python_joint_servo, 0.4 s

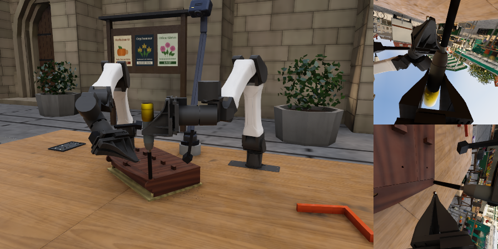R joints 22 30 87 24 53 49, 470 7 115, 24 75 -62, 11 61 78, 2. L joints 13 11 119 -38 37 0, 485 58 206, 39 -92 -2, 92 39 -2, 29. Camera 1119 433 368, -91 -37 -19, -38 93 1
right.servo_j([0.389, 0.518, 1.510, 0.425, 0.930, 0.862])
right.gripper.move(0.002)
left.servo_j([0.235, 0.183, 2.077, -0.663, 0.637, 0.001])
left.gripper.move(0.029)

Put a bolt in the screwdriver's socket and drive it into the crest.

right.gripper.move(0.000)
left.servo_j([0.235, 0.185, 2.077, -0.663, 0.638, 0.001])
left.gripper.move(0.024)
